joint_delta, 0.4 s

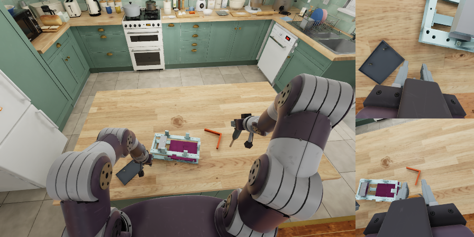R joints 31 13 29 114 -58 -22 32, 470 -353 349, 64 -1 -77, -1 -100 0, 35. L joints -6 34 78 53 13 5 -19, 424 141 74, 16 -4 -99, -22 -98 0, 35. Torso joints 843. Base. Camera 20 -13 955, 64 -5 -76, -9 -100 0

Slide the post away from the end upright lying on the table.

R491490504504512506495490 L507495516483517507477500 B500459500
